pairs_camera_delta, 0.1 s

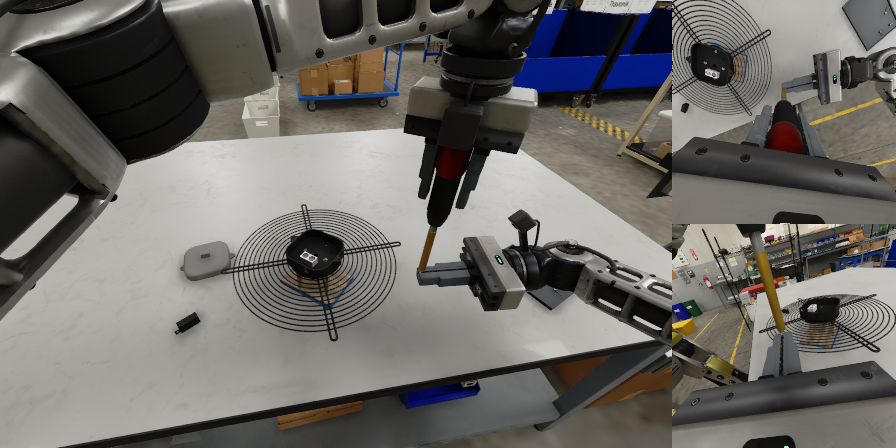R 141 82 458, -99 9 7, -1 -64 77, 2. L 132 -39 358, 0 76 65, 89 29 -35, 35. Base. Head 0 40. Camera 1241, 0 -77 -64

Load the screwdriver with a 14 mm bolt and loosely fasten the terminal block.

R: position x=-1 y=+1 z=-2 rotation rx=+0.0 ry=-0.1 rz=+0.2 grip=-2 | L: position x=+0 y=+1 z=+0 rotation rx=-0.5 ry=-12.6 rz=-10.6 grip=-10 | base forward=+0 left=+0 turn_left=+0.0 | head pan=-0.1 tilt=+0.0
